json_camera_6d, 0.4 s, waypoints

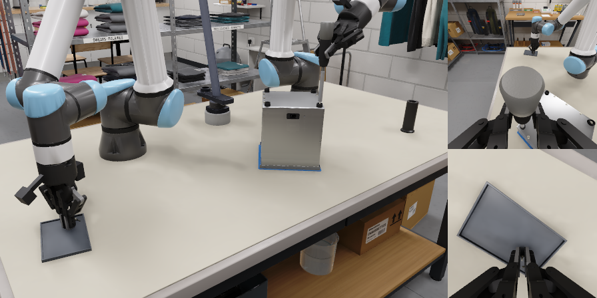R -349 154 893, 1 91 40, -86 -20 46, 6. L 269 -264 1055, -66 72 -22, -59 -31 74, 29. Camera 521, 0 -92 -39
{"right": {"position": [-0.349, 0.154, 0.893], "rotation": [-0.503, 0.352, -0.789, -0.864, -0.198, 0.462], "gripper": 0.006}, "left": {"position": [0.269, -0.264, 1.055], "rotation": [-0.465, -0.619, -0.633, -0.594, -0.312, 0.742], "gripper": 0.029}}

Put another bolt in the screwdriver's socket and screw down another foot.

{"right": {"position": [-0.351, 0.155, 0.892], "rotation": [-0.502, 0.351, -0.790, -0.865, -0.199, 0.461], "gripper": 0.007}, "left": {"position": [0.269, -0.262, 1.056], "rotation": [-0.465, -0.619, -0.633, -0.593, -0.313, 0.742], "gripper": 0.019}}
